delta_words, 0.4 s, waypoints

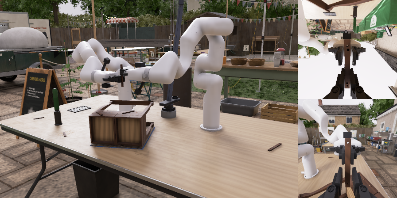R -162 229 1420, 80 0 -60, -60 0 -80, 22. L -127 191 1392, -80 0 60, -60 0 -80, 10. Camera 544, -1 23 97, 100 3 0

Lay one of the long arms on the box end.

R right 0 tipaway 0 close 22 L right 0 close 10
